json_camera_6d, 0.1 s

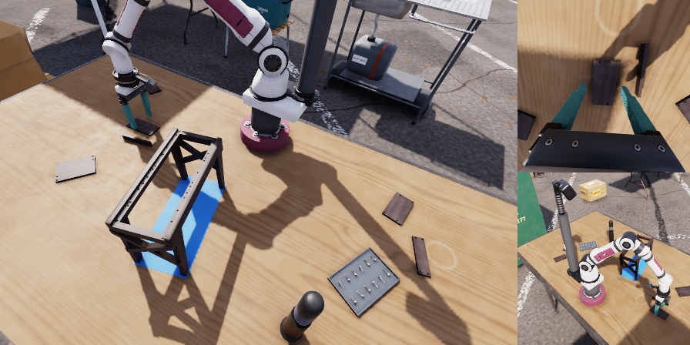R -402 -183 891, -7 65 75, -41 67 -62, 65. Camera 619, 7 -65 -76
{"arm": {"position": [-0.402, -0.183, 0.891], "rotation": [0.910, 0.350, -0.223, -0.410, 0.671, -0.618], "gripper": 0.065}}

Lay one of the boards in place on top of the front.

{"arm": {"position": [-0.402, -0.182, 0.892], "rotation": [0.910, 0.352, -0.220, -0.410, 0.672, -0.617], "gripper": 0.065}}
